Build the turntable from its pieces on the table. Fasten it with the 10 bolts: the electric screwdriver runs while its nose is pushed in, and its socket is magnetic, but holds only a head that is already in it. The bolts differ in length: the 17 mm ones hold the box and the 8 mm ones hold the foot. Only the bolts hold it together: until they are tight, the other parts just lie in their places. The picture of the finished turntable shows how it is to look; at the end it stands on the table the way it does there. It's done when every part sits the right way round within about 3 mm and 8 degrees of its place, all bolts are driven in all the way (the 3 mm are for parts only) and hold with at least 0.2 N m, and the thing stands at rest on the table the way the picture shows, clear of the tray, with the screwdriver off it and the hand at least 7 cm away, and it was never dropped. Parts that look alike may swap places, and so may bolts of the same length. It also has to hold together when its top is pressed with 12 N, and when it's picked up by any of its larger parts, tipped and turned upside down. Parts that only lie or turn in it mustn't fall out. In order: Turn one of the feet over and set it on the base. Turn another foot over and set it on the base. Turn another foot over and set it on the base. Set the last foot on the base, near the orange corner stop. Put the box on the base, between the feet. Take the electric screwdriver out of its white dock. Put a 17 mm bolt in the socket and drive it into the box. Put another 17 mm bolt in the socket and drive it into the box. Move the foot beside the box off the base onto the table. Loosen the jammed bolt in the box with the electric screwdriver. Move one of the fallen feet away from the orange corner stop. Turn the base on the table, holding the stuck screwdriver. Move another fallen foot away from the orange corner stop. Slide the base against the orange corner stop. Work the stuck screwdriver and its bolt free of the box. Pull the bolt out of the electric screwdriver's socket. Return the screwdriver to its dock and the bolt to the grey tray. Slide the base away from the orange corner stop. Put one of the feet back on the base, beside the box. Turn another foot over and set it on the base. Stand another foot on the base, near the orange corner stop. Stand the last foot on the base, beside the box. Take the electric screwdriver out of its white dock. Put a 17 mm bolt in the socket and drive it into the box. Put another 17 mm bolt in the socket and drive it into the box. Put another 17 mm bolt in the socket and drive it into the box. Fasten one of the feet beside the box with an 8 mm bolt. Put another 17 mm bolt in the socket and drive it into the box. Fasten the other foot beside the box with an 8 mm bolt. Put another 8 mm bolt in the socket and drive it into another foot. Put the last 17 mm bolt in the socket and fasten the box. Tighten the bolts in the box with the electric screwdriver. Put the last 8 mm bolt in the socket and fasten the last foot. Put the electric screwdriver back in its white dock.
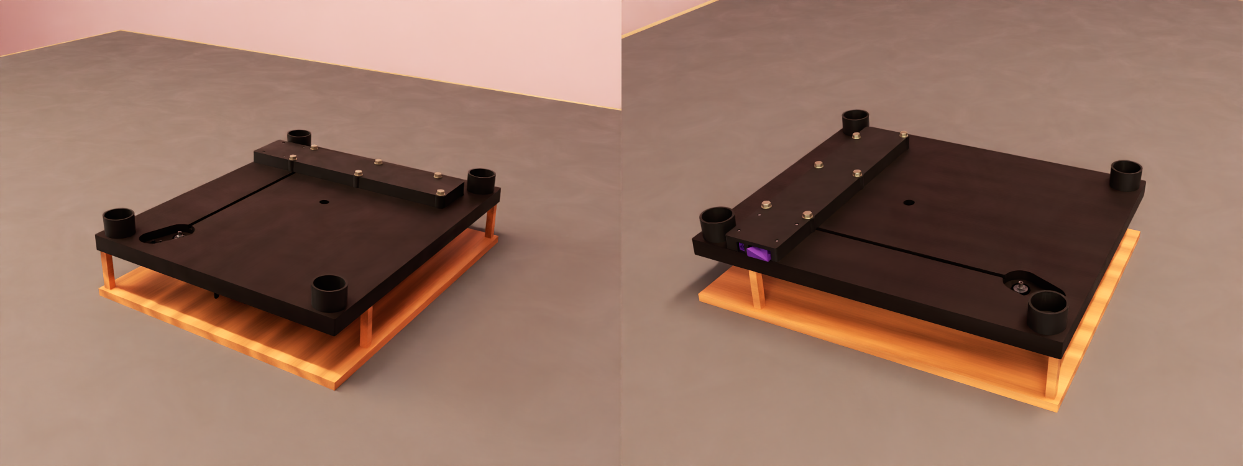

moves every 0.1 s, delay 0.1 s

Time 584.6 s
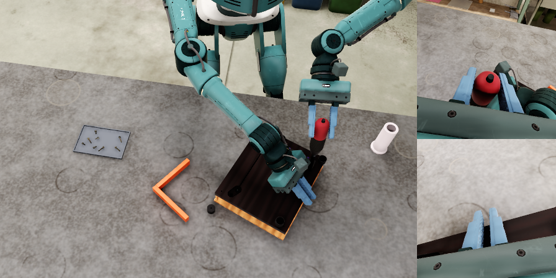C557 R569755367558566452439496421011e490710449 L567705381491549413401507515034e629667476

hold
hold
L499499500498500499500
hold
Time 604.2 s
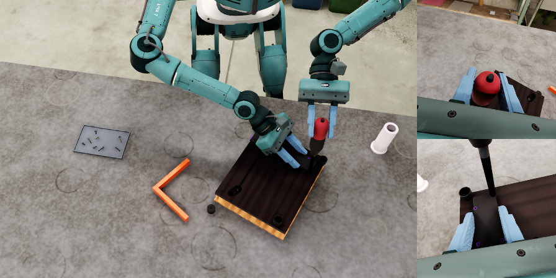C557 R565753396569556455446498416039e460707450 L567705381491547412401508514034e629666476

hold
hold
hold
hold
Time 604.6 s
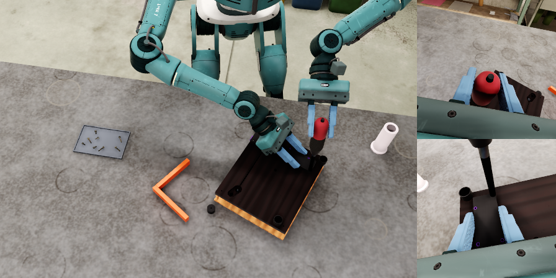C557 R565753396569556455446498416039e460707450 L567705382491547412401508514034e629666476

hold
hold
hold
hold
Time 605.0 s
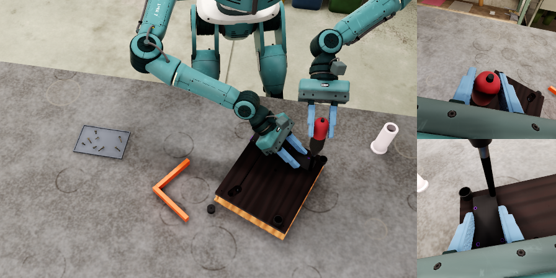C557 R565753396569556455446498416039e460707450 L567705382491547412401508514034e629666476

hold
hold
hold
hold
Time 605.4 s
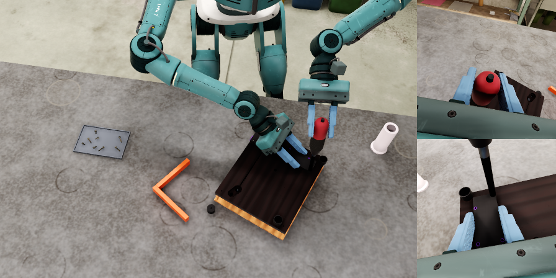C557 R565753396569556455446498416039e460707450 L567705382491547412401508514034e629666476

hold
hold
hold
hold
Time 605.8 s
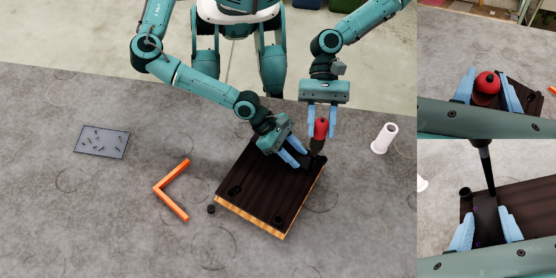C557 R565753396569556455446498416039e460707450 L567705382491547412401508514034e629666476

hold
hold
hold
hold
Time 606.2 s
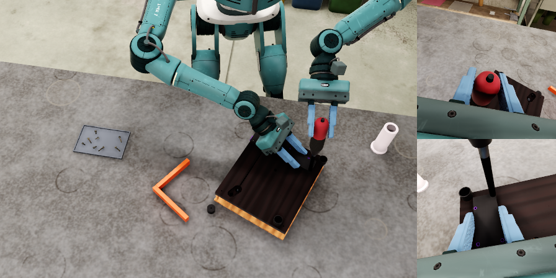C557 R565753396569556455446498416039e460707450 L567705382491547412401508514034e629666476

hold
hold
hold
hold
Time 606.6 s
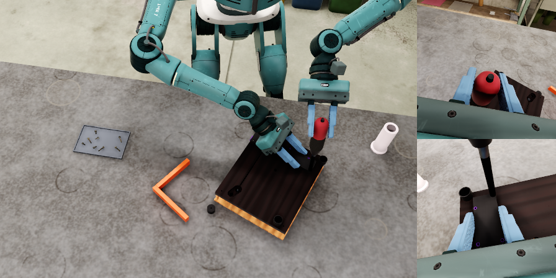C557 R565753396569556455446498416039e460707450 L567705382491547412401508514034e629666476

hold
hold
hold
hold
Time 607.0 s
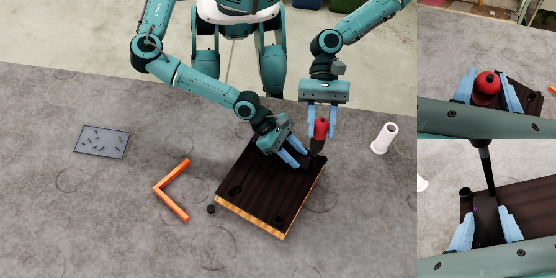C557 R565753396569556455446498416039e460707450 L567705382491547412401508514034e629666476

hold
hold
hold
hold
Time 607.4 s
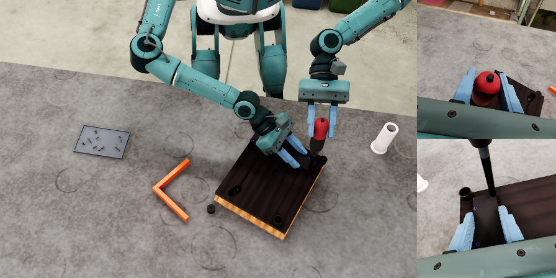C557 R565753396569556455446498416039e460707450 L567705382491547412401508515034e629666476

L498500499
R499522501 L497500499
L496501500
R498522501
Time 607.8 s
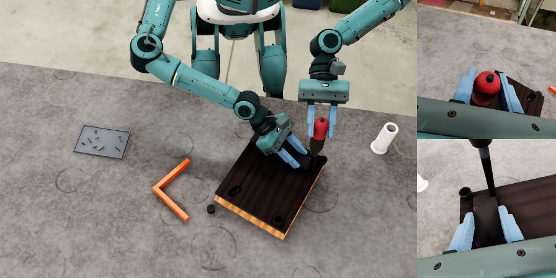C557 R565753396569556455446498416039e460707450 L567705381491547412401508514034e629666476

hold
L497501500501501499500
hold
L497501500
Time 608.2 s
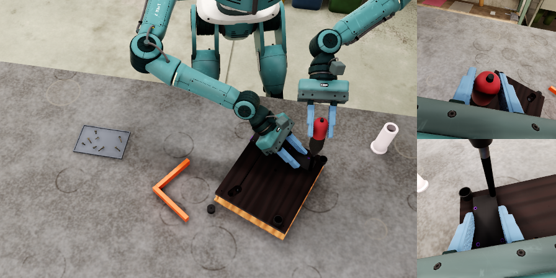C557 R565753396569556455446498416039e460707450 L567705382491547412401508514034e629666476

hold
hold
hold
hold
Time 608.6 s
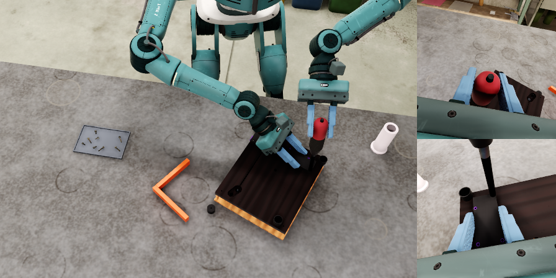C557 R565753396569556454446498416039e460707450 L567705381491548413401508514034e629666476

hold
hold
hold
hold
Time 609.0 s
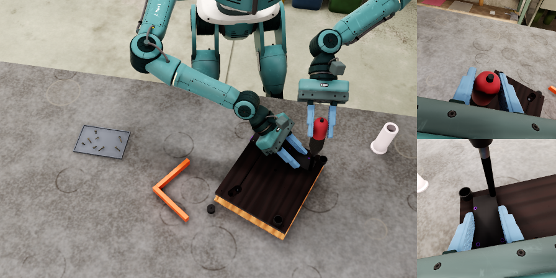C557 R565753396569556454446498416039e460707450 L567705381491548413401508514034e629666475

hold
L496501500
L495501500500500499500
R499522501 L493501500
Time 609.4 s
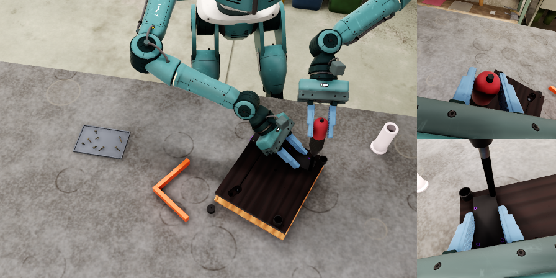C557 R565753396569556454446498416039e460707450 L567705381492548413401508514034e628666475

L492501500499501498500
hold
hold
hold
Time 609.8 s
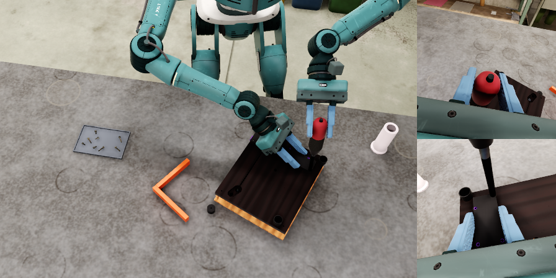C557 R565753396569556454446498416039e460707450 L566705382493547412401510514034e628666475

hold
hold
hold
hold
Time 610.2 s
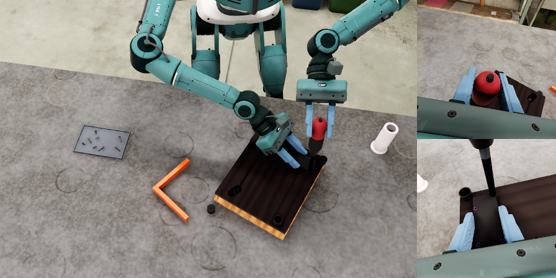C557 R565753396569556454446498416039e460707450 L566705382493547412401510514034e628666475

hold
hold
hold
hold
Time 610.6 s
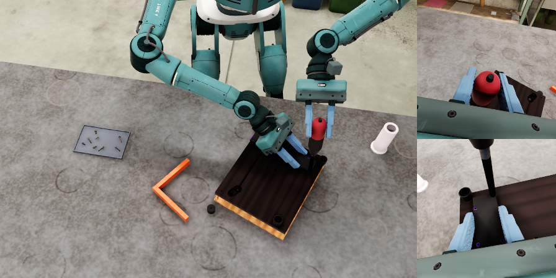C557 R565753396569556454446498416039e460707450 L566705382493547412401510514034e628666475

hold
hold
R499522502 L494501500
hold
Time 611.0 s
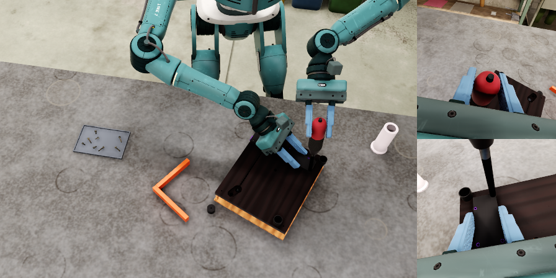C557 R565753396569556454446498416039e460707450 L566705382493547412401510514034e628666475

L493501501500501499500
R499523502 L492501501
hold
hold
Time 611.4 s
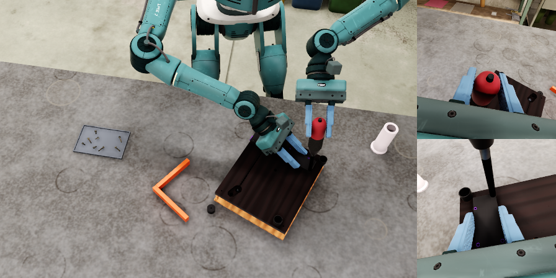C557 R565753396569556454446498416039e460707450 L566705382493547412401511513034e627666475

hold
hold
hold
hold
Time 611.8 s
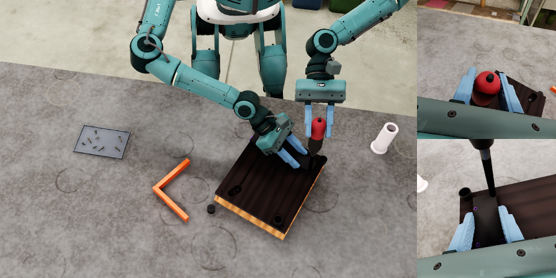C557 R565753396569556454446498416039e460707450 L566705382493547412401511513034e627666475

hold
hold
hold
hold
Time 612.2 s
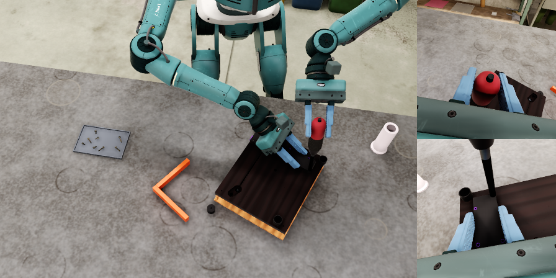C557 R565753396569556454446498416039e460707450 L566705382493547412401511513034e627666475

hold
hold
hold
R499524502 L492501500
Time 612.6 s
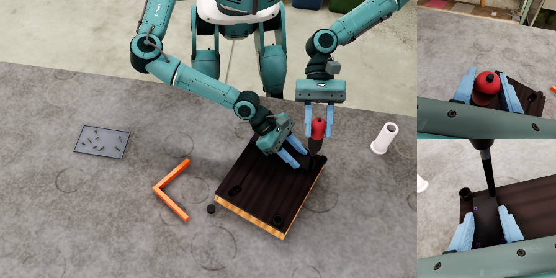C557 R565753396569556454446498416039e460707450 L566705382493547412401511513034e627666475

R498526502 L491502500499502500500
R498527503 L490502501
hold
hold
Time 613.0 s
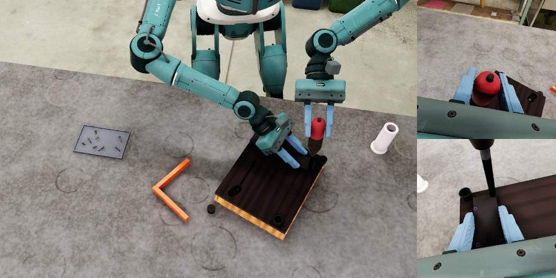C557 R565753396569556454446498416039e460707450 L566705382493546412401511513034e627666475

hold
hold
R498528503
hold
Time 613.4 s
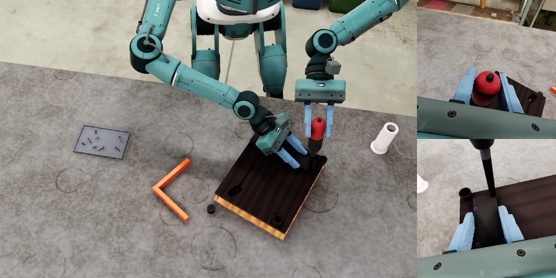C557 R565753396569555454446498416039e460708450 L566705382493546412402511513034e627666474

hold
hold
hold
hold
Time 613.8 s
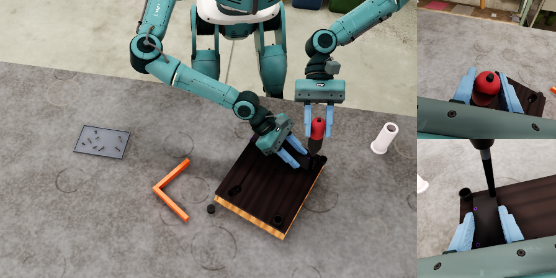C557 R565753396569555454446498416039e460708450 L566705382493546411402511513034e627666474

hold
hold
hold
L489503501
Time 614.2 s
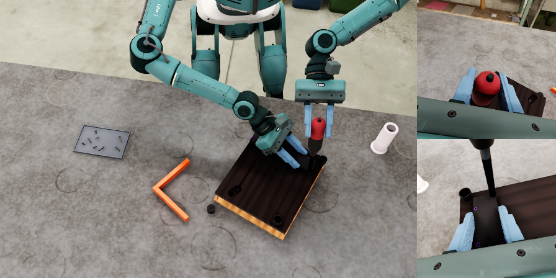C557 R565753396569555454446498416039e460708450 L566705382493546411401511513034e627666474

R499530502 L489503501501501499500
R499531502 L488503501
R499532502 L487503501
hold
